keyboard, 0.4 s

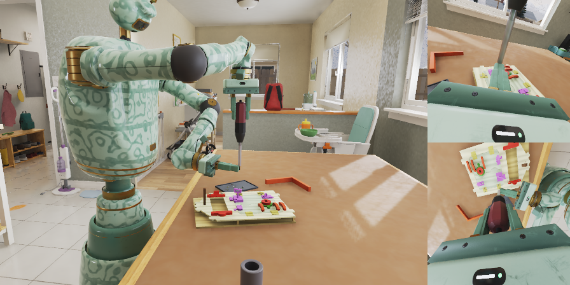R 90 102 939, 1 100 -1, -99 1 -12, 34. L 78 287 945, 94 8 -32, -32 1 -95, 0. Base. Camera 410, 0 20 98, 100 0 0

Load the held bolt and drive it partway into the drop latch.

R> x10 L> z16
